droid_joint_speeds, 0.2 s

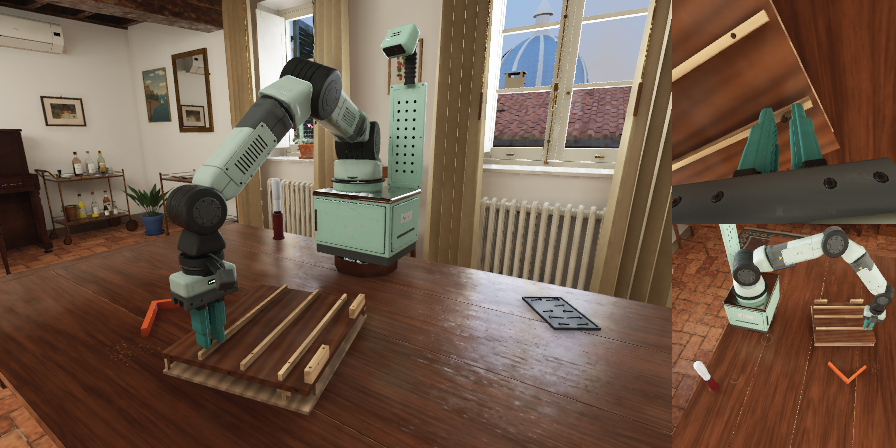R joints -18 67 -21 71 27 47 84, 595 37 69, 0 0 -100, 100 -7 0, 17. Camera 928 534 406, -80 -55 -24, -57 82 -1

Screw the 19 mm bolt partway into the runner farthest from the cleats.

[0.22, -0.07, 0.42, 0.00, -0.54, -0.09, -1.69, 0.82]
